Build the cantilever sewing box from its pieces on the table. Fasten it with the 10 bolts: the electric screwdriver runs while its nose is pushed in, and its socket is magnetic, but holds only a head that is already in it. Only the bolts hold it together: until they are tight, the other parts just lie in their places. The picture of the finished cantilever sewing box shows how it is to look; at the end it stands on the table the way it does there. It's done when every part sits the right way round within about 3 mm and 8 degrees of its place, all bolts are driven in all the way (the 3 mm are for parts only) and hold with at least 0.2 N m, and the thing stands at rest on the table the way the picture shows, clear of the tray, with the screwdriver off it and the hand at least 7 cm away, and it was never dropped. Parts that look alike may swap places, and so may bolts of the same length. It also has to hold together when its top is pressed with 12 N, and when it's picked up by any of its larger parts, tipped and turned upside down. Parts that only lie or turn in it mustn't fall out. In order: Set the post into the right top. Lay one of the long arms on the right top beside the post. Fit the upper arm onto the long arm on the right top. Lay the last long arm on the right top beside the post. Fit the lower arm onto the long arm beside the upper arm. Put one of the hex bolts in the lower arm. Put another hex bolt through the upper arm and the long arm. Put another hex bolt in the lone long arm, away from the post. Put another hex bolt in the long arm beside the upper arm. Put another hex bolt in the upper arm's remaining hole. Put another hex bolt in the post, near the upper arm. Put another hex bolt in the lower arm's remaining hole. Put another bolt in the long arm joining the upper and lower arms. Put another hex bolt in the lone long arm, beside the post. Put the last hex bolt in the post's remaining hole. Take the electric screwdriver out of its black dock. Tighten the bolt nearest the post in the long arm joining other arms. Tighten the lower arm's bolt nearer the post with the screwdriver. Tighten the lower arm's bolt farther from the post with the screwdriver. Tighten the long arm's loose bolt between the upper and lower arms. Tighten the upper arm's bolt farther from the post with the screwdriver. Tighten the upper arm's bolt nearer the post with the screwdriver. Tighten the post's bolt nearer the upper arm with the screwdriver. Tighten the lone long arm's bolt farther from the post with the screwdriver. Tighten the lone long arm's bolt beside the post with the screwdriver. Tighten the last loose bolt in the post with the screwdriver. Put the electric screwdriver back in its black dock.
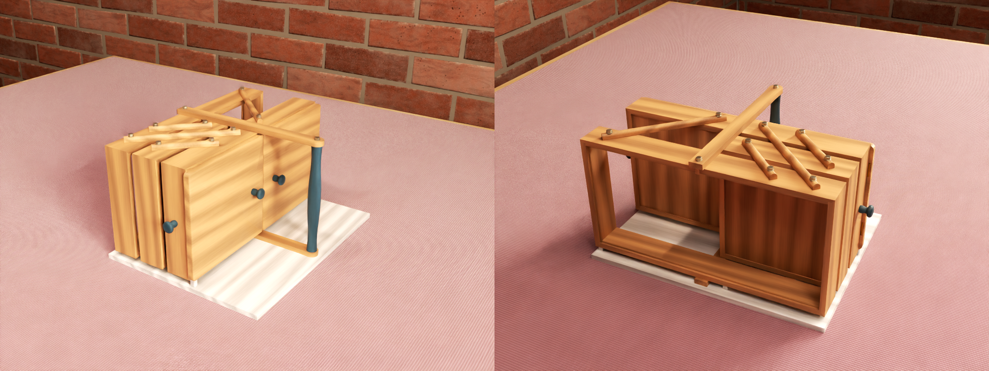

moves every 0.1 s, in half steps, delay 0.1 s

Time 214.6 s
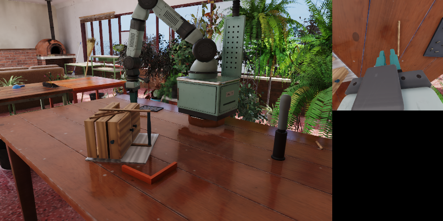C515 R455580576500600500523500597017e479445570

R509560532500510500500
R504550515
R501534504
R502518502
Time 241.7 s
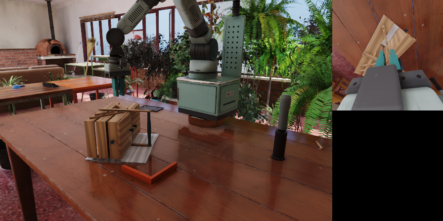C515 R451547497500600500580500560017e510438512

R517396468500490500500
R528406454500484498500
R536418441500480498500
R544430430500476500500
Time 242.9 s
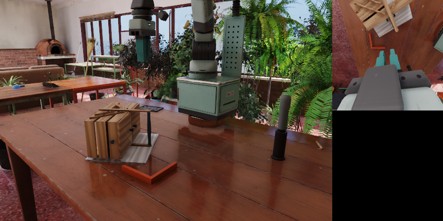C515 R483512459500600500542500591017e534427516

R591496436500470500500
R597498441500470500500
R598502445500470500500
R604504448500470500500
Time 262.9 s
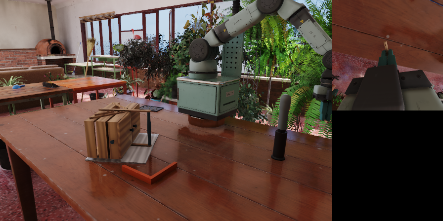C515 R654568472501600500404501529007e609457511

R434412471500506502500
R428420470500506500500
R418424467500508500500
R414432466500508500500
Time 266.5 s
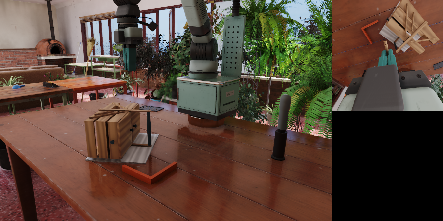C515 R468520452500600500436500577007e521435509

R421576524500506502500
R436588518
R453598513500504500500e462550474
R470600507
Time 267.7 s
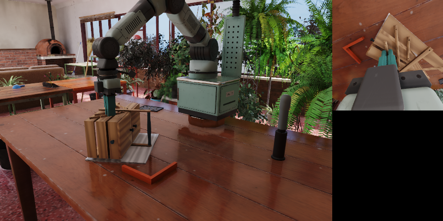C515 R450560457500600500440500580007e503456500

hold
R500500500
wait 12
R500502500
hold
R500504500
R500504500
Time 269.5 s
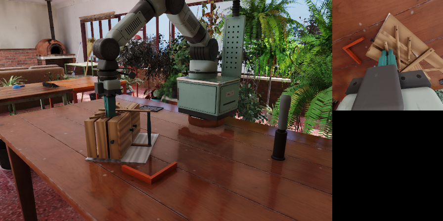C515 R450560456500600500440500580007e502456499

R500506500
hold
hold
hold
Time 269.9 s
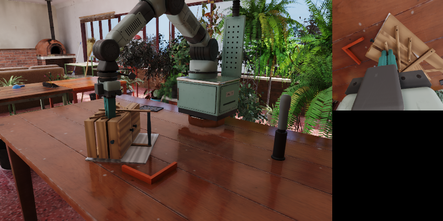C515 R450561456500600500440500580007e502457499

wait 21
R500500500502502502514
R500500500502502502510
R502500500500500500500
hold
hold
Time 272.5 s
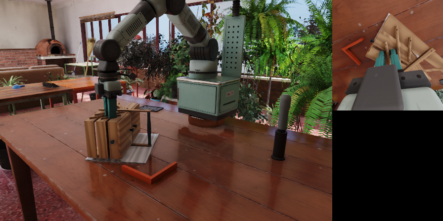C515 R450561456499600501440499580017e503457499

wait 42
R500498500
R500490500
R498476502
R494458509
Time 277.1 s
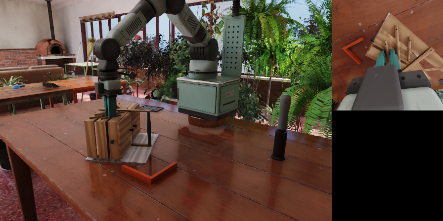C515 R450560457499600500440499580017e503456499

R490448523
R480454549502498498500
R471468576505496497500
R464480597505496497500
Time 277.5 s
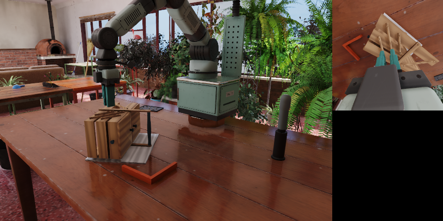C515 R448552461500600501440499580017e503451503

R469490604505496497500
R471498607505494497500
R470502611505494497500
R474506609505496497500
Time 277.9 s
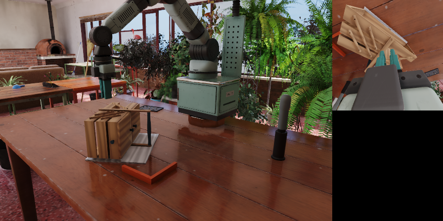C515 R440549485502600504437498577017e499445513

R480508612505496497503
R484512613505496497500
R488514612505494497500
R492514610505494497500
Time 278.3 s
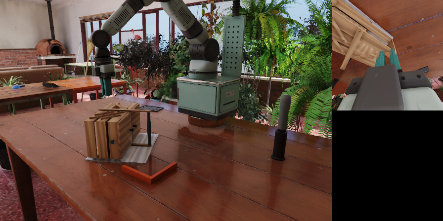C515 R436551508504600507434497575020e495442522

R497514609505494497495
R500516613505496497500
R504518612505496495494
R508520613505494495500e484500536
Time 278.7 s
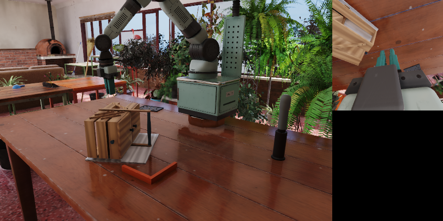C515 R435554530506599510431497573014e491440531

R510520611505494495500
R515520608505494497500
R519522610505496497500
R523522607505494497503
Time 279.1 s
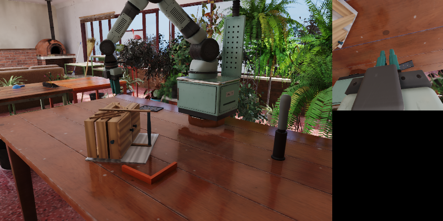C515 R438558553509599514428497570014e487440540

R525524605505494495500
R529526606505494495500
R534526605505494495496
R538526603505494495500
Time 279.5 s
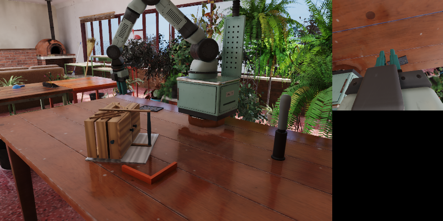C515 R443564575511598517425497567017e484441549

R541528600505494495500
R545530600507494495500
R545532594505494495500
R547532595505494495500
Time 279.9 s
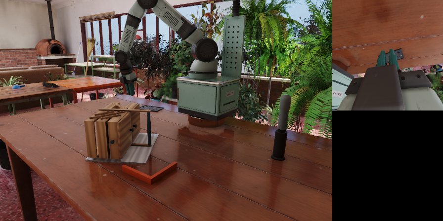C515 R451569596514597521422497563013e480443559

R551534595505494495500
R554534594505494495500
R554534592505494495500
R559538588505494495500
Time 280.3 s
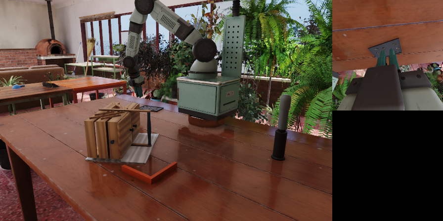C515 R462576615517595525420499560013e477448570

R559540585505494495500
R559546576505494495500
R549548563
R535552544502496498500
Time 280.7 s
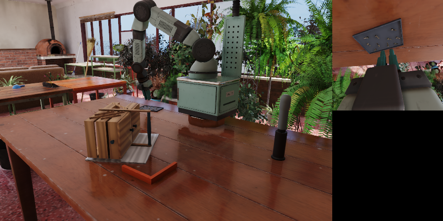C515 R473585632519594529417500556013e474455582

R519548523502498498500
R509538509
R502524502
hold
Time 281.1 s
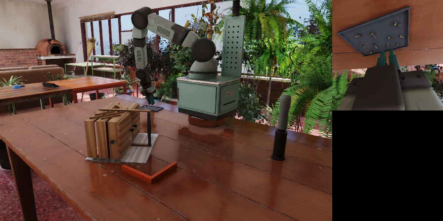C515 R477594637520593530417500555013e471464587

hold
R500500500
R500500500
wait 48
R498502502
R495504503500502500500
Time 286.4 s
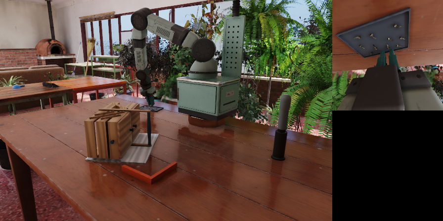C515 R477595636520593530417500555013e470465587

R495506503
R500508502
R500508500
R500508500
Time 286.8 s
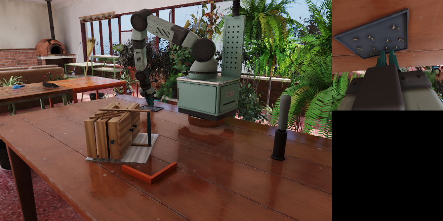C515 R476596637520593530417500556013e470466588

R500506500
hold
R500502500
R500502500500500500488
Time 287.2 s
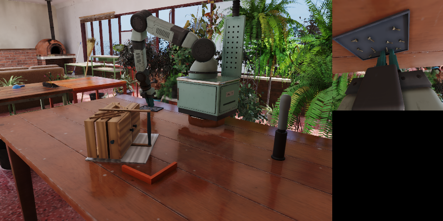C515 R476597637520593530417500556013e469467588

hold
hold
hold
hold
hold
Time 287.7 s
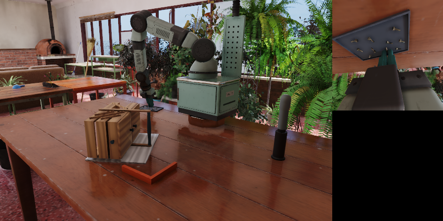C515 R476597637520593530417500556006e469467588

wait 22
R500494500
R500484500
R493468495502498502500
R484452485504494503500
R471440467507488505500
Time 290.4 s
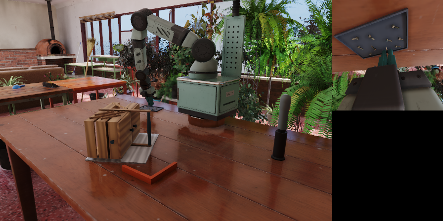C515 R476594637520593530417500556006e470464587

R456438448509480508500
R444440434513476510500
R437446427516474513500
R436452421518472513500
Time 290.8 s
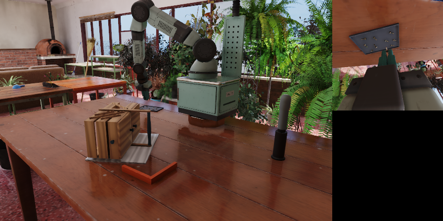C515 R468582627511592537411492545006e472455571

R440456421518472511500
R441454415518472511500
R443456414519472509500
R446460410521472509500
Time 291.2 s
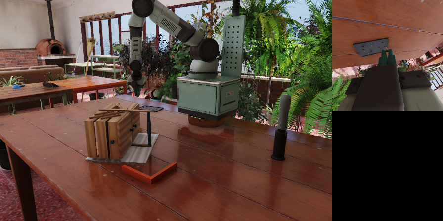C515 R455572611494587549405479525006e476452542

R446462408523474510500
R452462409523474510500
R454462407523474508500
R458464406523476508500
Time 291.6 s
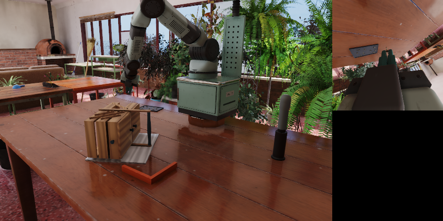C515 R445564592478578559404471503006e488456514

R461466403523476508500
R463466401523476508500e589554401
R466464399525478506500
R470466400525480506500
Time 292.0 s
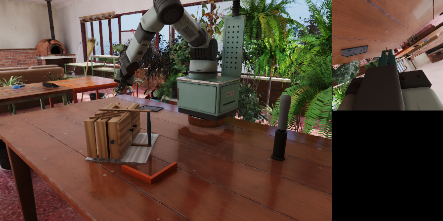C515 R437556572463566565407467482006e505465492

R473466394525480506500
R478470399525480506500
R480472396525480506500
R484474396525482506500
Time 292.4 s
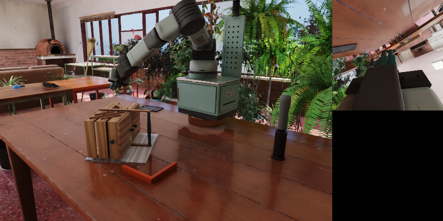C515 R431550551451552570413468463006e522476479

R487474393525484506500
R491476395525486506500
R494478390525484506500
R498478390526486504500
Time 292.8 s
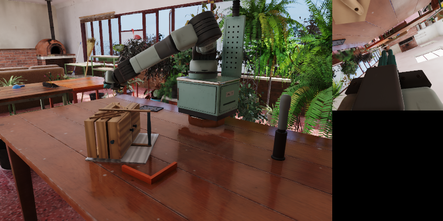C515 R429545532442539571418472449006e536486473

R500478389526486504500
R503480391525488506500
R508482390525488506500
R514484391523488506500
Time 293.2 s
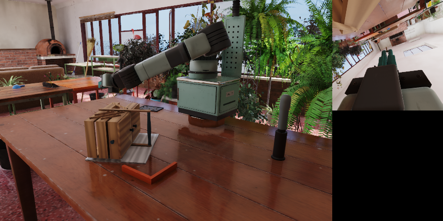C515 R429540506433522571426480436006e543495471

R515486393524490504500e517544497
R520492392524490504500
R523494392525492506500
R527500395523492506500
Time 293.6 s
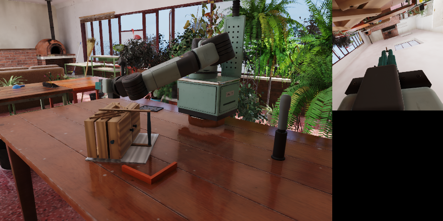C515 R433537484427508568431490428006e547503470

R531506394523492506500
R532518402521494505500
R532532412519494505500
R525546431516496503500
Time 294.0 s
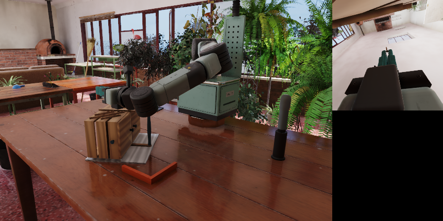C515 R439538463424495565435499424006e545513471

R515554460510498502500
R505552481506498501500
R501544494
R498530500
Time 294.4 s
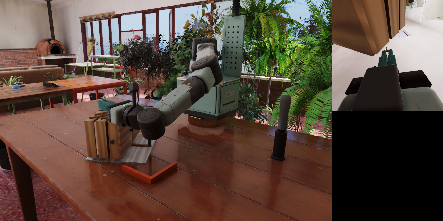C515 R444548452423488562437504423006e538524473

R498522502
R500514500
hold
hold
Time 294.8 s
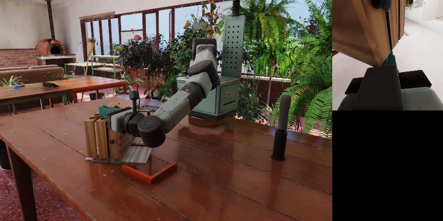C515 R444553452422488562437504422006e535527474

hold
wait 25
R500502500
R498504500
R498506500
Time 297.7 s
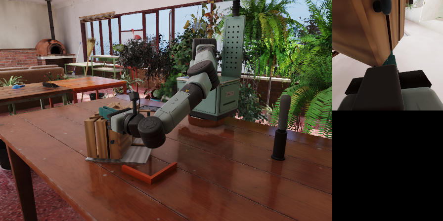C515 R444553452422488562437504422006e535527474

R500504500
hold
hold
hold
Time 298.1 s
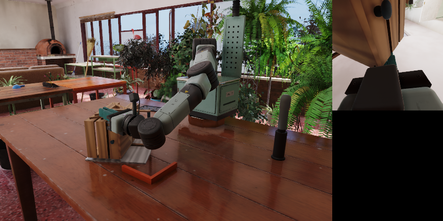C515 R443554452422488562437504422006e535528475

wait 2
R500502500
R500504500
R500506500
R500506500
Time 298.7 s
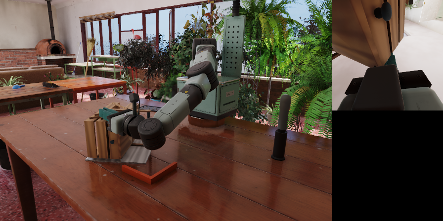C515 R443555452422488562437504422006e534528475

R500506502
hold
hold
hold
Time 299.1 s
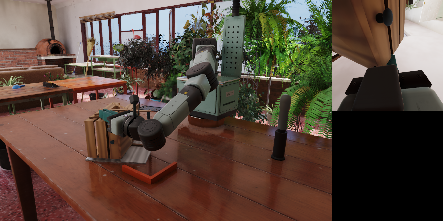C515 R443556452422488562437504422006e534529475

hold
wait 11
R502498498
R502496498
hold
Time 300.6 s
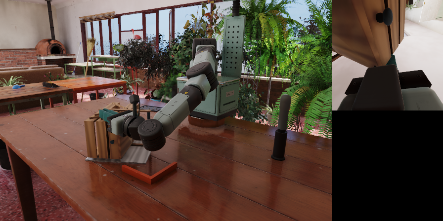C515 R444555452422488562437504422006e534529475

R500500500
hold
hold
hold
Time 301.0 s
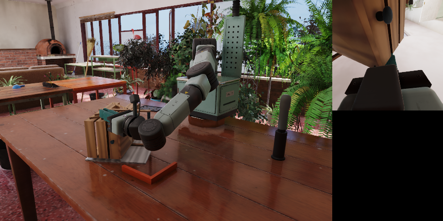C515 R444555452422488562437504422006e534529475

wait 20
R500500500500500500514
R500500500500500500506
hold
hold
hold
